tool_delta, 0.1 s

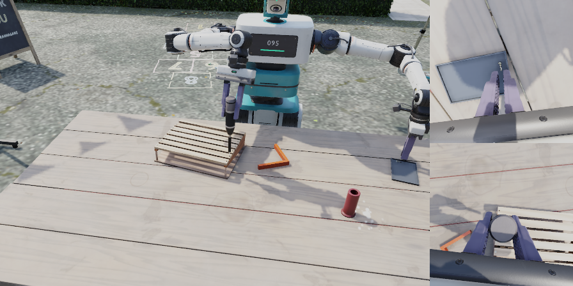R 55 613 1089, -13 94 -32, -92 1 40, 36. L 773 832 1145, 0 100 0, 41 0 91, 9. Base. Camera 875, 0 56 83, 100 0 0

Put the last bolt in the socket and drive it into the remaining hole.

R497500501500500500485 L500500500500500500501 B500500500
